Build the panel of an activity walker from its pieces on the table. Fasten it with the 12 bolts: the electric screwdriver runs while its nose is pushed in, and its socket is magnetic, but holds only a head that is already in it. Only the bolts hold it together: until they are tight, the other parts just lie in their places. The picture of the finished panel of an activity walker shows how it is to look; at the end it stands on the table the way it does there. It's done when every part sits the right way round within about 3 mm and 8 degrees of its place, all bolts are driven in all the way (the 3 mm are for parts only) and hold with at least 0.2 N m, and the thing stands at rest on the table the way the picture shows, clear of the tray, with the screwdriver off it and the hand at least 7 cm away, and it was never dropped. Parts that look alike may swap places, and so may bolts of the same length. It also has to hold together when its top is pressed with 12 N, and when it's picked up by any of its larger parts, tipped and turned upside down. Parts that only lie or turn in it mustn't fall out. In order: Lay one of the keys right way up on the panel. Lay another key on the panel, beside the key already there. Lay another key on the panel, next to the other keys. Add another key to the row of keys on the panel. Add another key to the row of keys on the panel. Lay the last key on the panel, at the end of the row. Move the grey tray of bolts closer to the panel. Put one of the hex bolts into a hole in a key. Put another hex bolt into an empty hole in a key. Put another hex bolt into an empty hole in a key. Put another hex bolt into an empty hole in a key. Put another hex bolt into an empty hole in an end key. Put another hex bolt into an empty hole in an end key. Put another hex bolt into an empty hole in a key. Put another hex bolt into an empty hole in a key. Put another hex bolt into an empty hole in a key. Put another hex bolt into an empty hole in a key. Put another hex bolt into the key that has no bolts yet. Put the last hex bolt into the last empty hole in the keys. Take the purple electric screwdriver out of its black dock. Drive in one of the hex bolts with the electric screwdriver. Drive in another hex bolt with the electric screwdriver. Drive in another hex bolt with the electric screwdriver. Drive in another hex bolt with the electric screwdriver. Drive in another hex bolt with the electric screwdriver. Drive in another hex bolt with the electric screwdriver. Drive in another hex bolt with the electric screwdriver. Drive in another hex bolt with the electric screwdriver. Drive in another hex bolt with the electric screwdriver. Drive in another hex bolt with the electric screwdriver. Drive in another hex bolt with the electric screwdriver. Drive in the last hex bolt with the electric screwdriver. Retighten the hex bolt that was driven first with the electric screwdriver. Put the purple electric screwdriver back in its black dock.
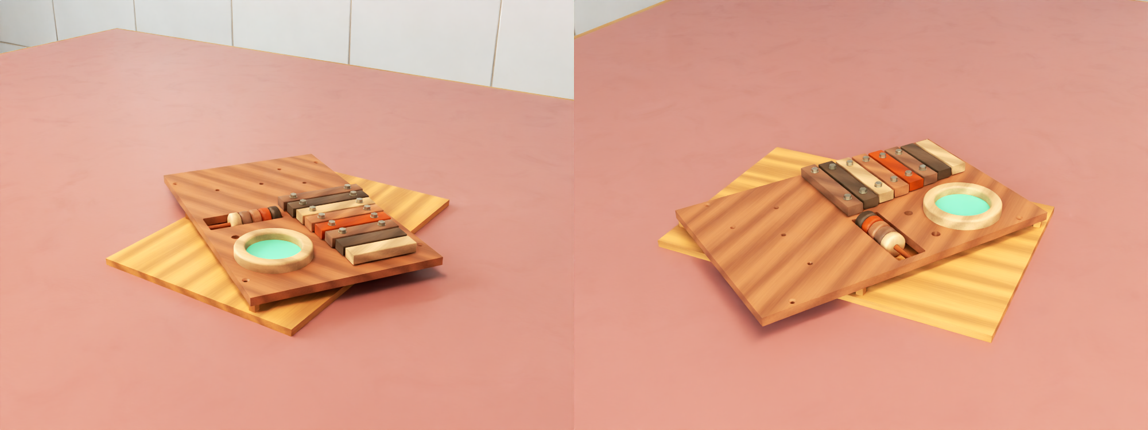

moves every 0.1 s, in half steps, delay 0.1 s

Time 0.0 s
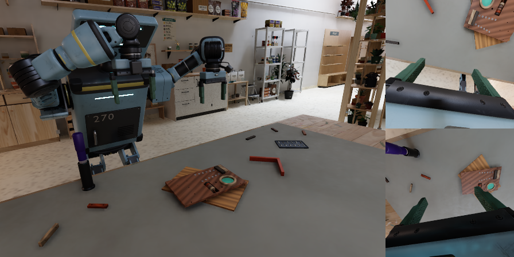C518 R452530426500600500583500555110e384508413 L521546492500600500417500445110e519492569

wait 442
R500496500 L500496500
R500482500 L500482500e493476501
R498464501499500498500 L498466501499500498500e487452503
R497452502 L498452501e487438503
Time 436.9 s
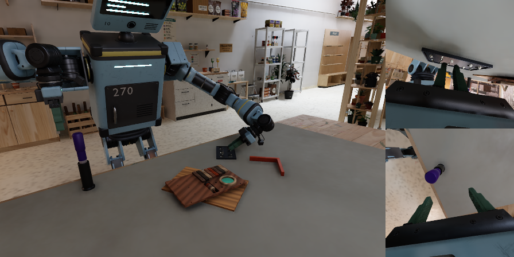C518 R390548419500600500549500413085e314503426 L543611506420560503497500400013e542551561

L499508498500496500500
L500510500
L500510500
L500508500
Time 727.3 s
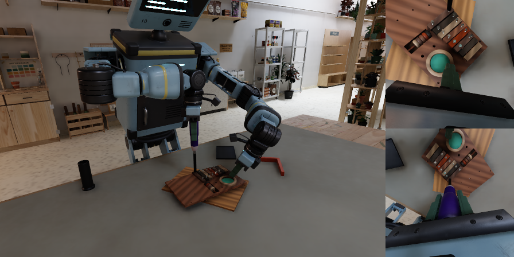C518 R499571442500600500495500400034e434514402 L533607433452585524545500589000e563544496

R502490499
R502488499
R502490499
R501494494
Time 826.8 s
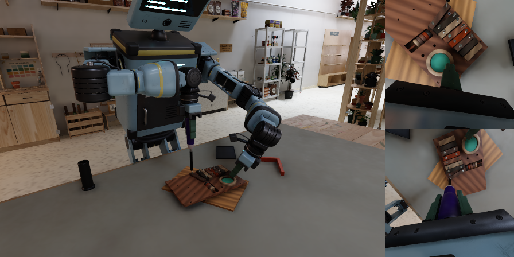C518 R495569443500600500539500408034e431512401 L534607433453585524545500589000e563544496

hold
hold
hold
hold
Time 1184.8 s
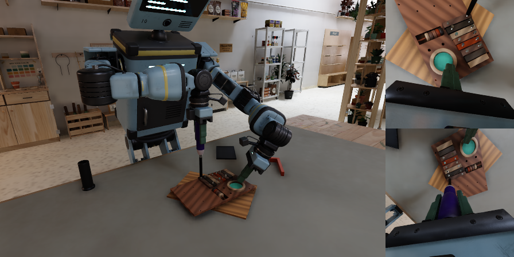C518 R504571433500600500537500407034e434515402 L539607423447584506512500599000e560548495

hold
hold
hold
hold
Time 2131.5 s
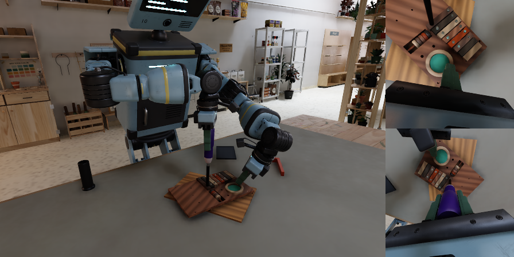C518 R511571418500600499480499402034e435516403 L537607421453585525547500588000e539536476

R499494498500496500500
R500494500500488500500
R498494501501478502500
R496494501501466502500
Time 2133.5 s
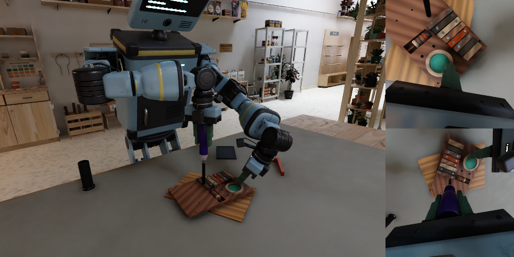C518 R506568419500600500588500452034e431514401 L537607421453585525547500588000e539536476

hold
hold
hold
hold
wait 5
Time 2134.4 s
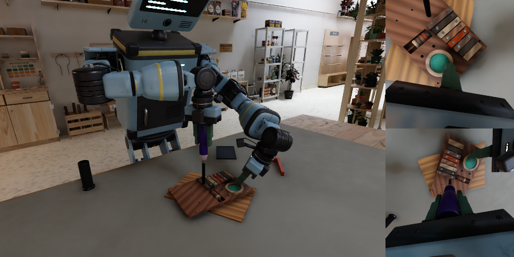C518 R506568419500600500587500452034e431514401 L537607421453585525547499588000e539536476

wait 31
R504500502
R508504501
R513506500
R516508500
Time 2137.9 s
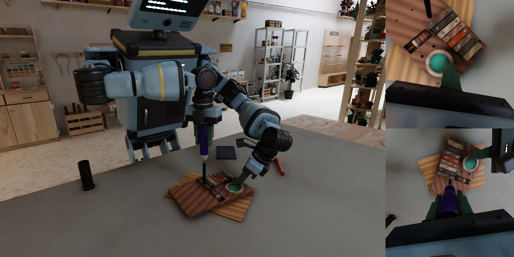C518 R507569419500600500587500451034e432514401 L537607421453585525547499588000e539536476

R511506501
R506504501
R503504500
hold
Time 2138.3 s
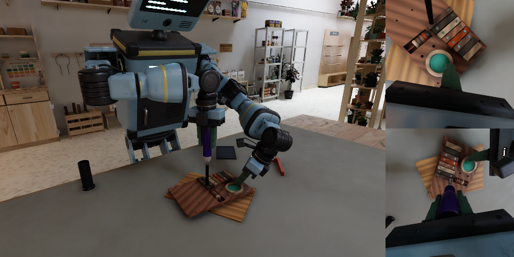C518 R510570419500600500587500452034e434515402 L537607421453585525547500588000e539536476

R500504500
hold
hold
hold
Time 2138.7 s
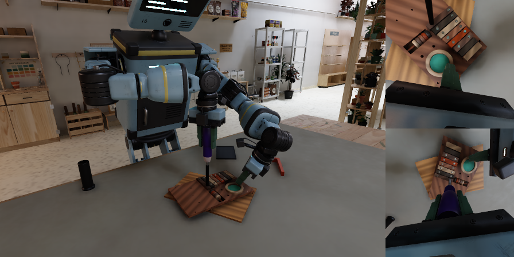C518 R510571420500600500587500452034e435515402 L537607421453585525547500588000e539536476

hold
hold
hold
hold
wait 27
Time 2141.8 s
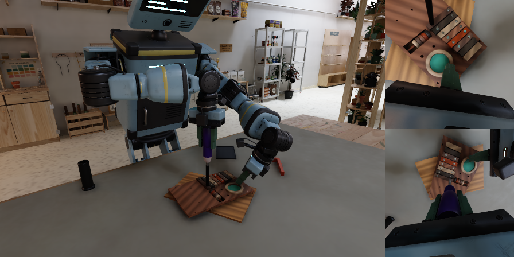C518 R510571420500600500587500452034e434515402 L537607421453585525547500588000e539536476

hold
hold
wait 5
R500500500500514500500
R500502500500528500500
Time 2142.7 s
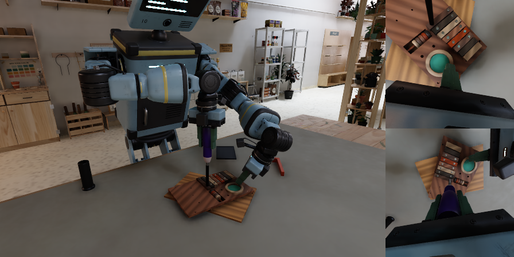C518 R510571420500600500587500450034e434515402 L537607421453585525547500588000e539536476

R502502499500536500500
R502502499501536502500
R502502499501536502500
R502500499500536500500
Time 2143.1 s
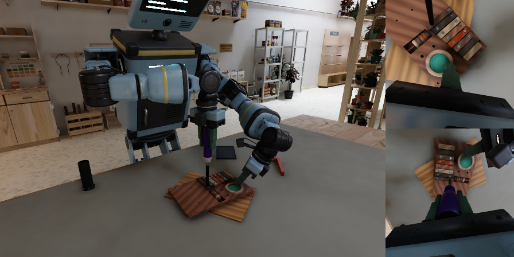C518 R510571419500600500571500429034e435516402 L537607421453585525547500588000e539536476

R502500499500536500500
R502500499500536500500
R502500499500536500500
R502500499501536502500e503496500
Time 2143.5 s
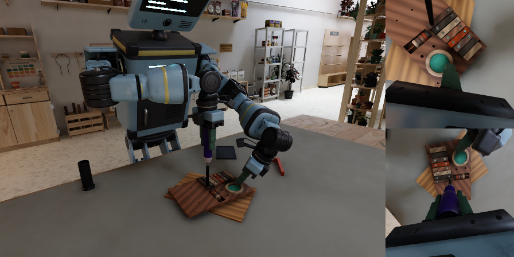C518 R510571419500600499548499412034e435516403 L537607421453585525547500588000e539536476

R500500497501536502500
R502500499500536500500
R502500499500536500500
R502500499500536500500
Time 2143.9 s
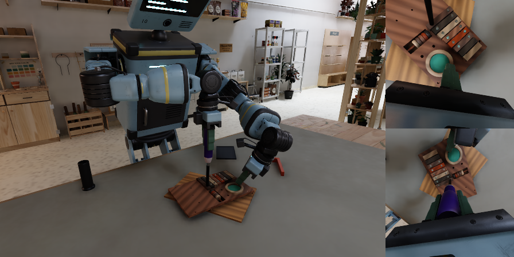C518 R511571419500600499522499403034e435516403 L537607421453585525547499588000e540536477

R502500499500536500500
R500500497500534500500
R500500497502522499500
hold
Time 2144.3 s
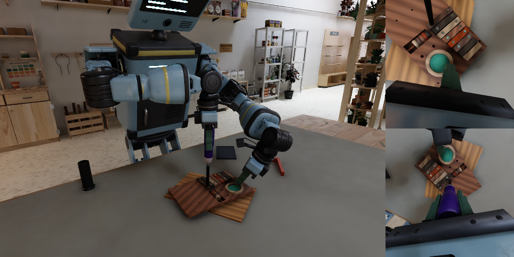C518 R511571418500600499497499400034e435516403 L537607421453585525547500588000e540536477

R500500500500502500500
hold
hold
hold
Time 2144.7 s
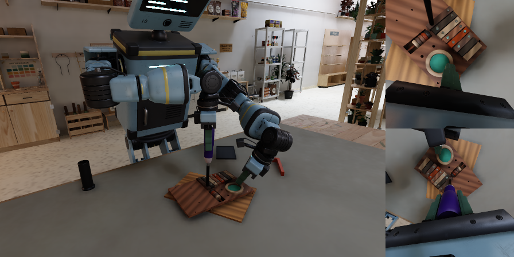C518 R511571418500600500495500400034e435516403 L537607421453585525547500588000e540536477

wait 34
R500498500
R500496500
R500492500
R502488499
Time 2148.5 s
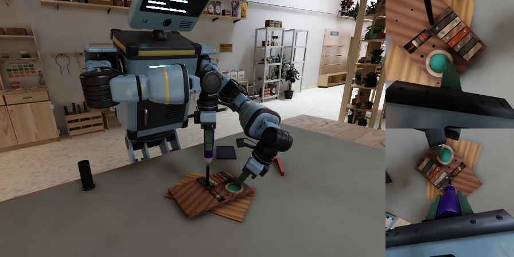C518 R511570418500600500495500400034e435516403 L537607421453585525547499588000e540536477

R503486500
R501490502
R500494500
hold
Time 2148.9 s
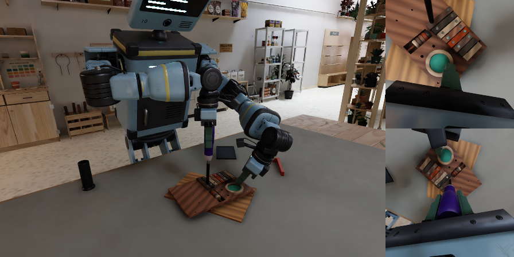C518 R511568419500600500495500400034e435515403 L537607421453585525547499588000e540536477

hold
R500498500
hold
hold
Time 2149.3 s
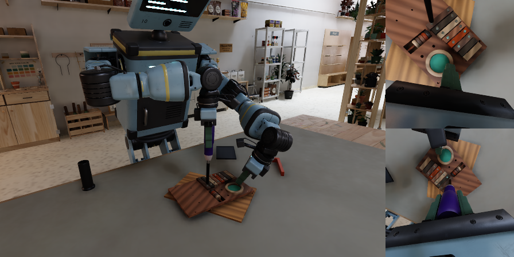C518 R511568418500600500495500400034e435515403 L537607421453585525547499588000e540536477

hold
hold
hold
hold
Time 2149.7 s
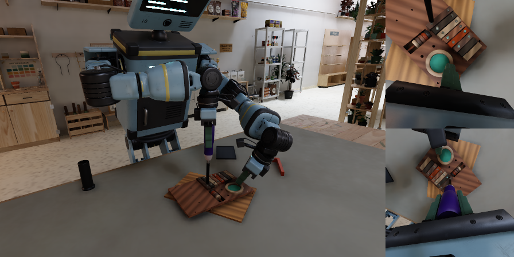C518 R511568418500600500495500400034e435515403 L537607421453585525547499588000e540536477

hold
hold
hold
hold
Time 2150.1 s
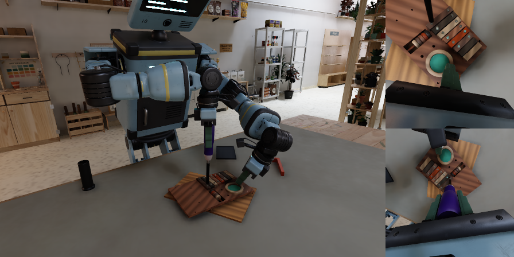C518 R511568418500600500495500400034e435515403 L537607421453585525547499588000e540536477

hold
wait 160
R500500500
R500502500
R500504497
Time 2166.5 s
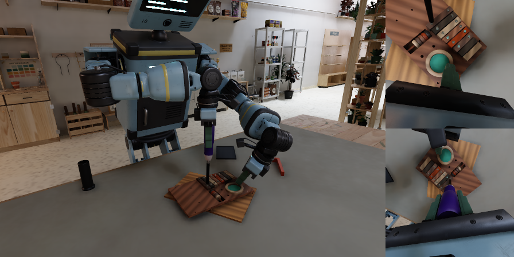C518 R511568419500600500495500400034e435515403 L537607421453585525547500588000e540536477

R500506497
R500506500
hold
R500500500
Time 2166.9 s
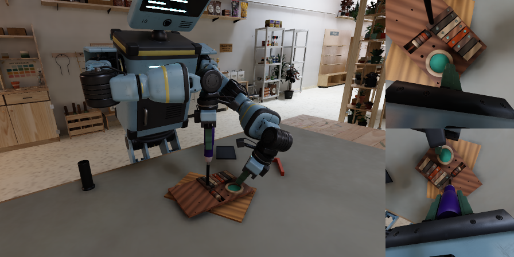C518 R511570418500600500495500400034e435516403 L537607421453585525547499588000e540536477

R500500500
hold
R499500498
R499502498
hold
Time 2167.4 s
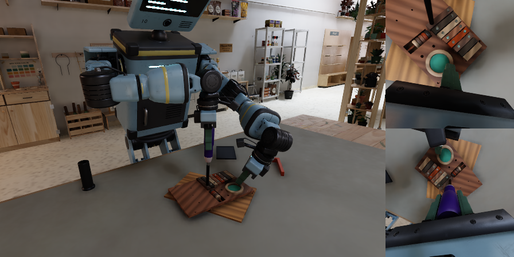C518 R511570418500600500495500400034e435516403 L537607421453585525547500588000e540536477

hold
hold
hold
hold
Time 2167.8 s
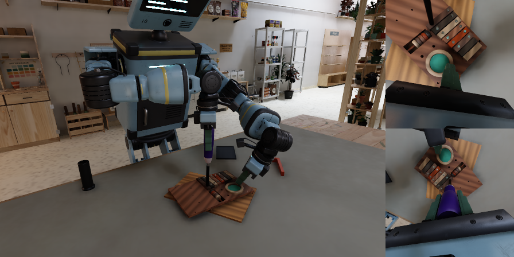C518 R511571418500600500495500400034e435516403 L537607421453585525547499588000e540536477

hold
hold
hold
hold
hold
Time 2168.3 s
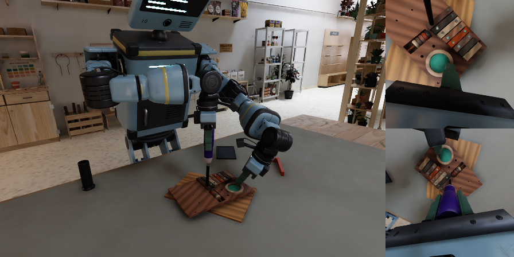C518 R511571418500600500495500400034e435516403 L537607421453585525547499588000e540536477

hold
hold
hold
hold
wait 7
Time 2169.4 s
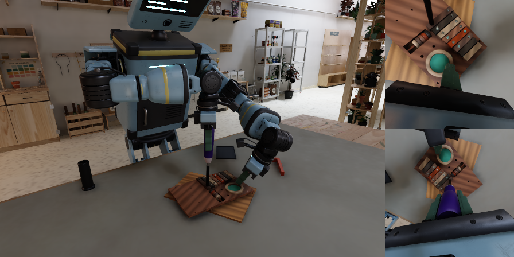C518 R511571418500600500495500400034e435516403 L537607421453585525547499588000e540536477

hold
hold
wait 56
R500498500
R500500500
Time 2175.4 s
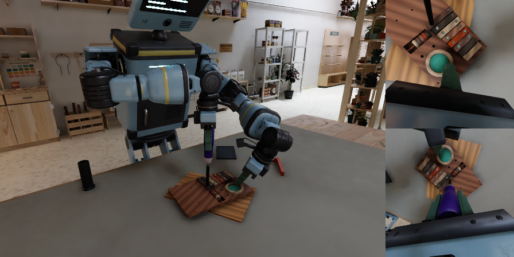C518 R511571418500600500495500400034e435516403 L537607421453585525547499588000e540536477

R500502500
R500506500
R500508500
R500510500
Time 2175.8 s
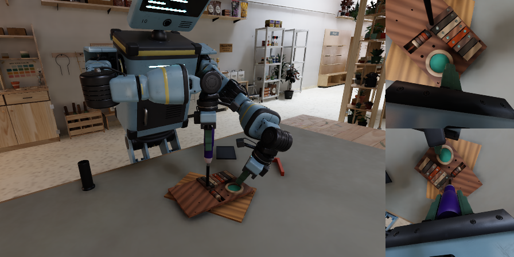C518 R511571418500600500495500400034e435517403 L537607421453585525547500588000e540536477

hold
hold
hold
R500508500
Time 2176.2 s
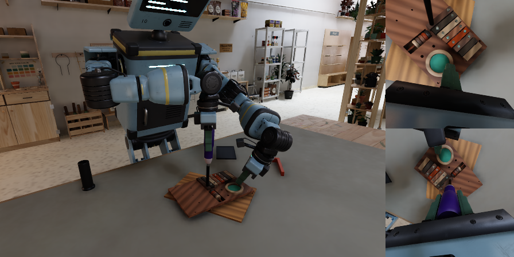C518 R511571418500600500495500400034e435517403 L537607421453585525547500588000e540536477

hold
hold
hold
hold
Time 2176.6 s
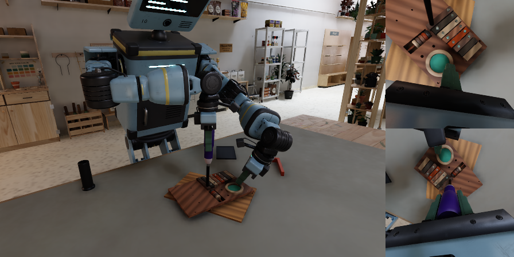C518 R511571418500600500495500400034e435517403 L537607421453585525547500588000e540536477

hold
R500508500
hold
hold
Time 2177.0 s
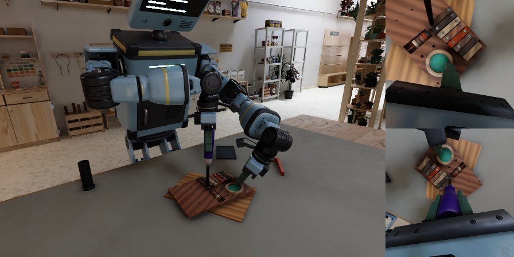C518 R511571418500600499495499400034e435517403 L537607421453585525547500588000e540536477

hold
hold
R500508500
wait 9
R500504500
R500500500
R500500500
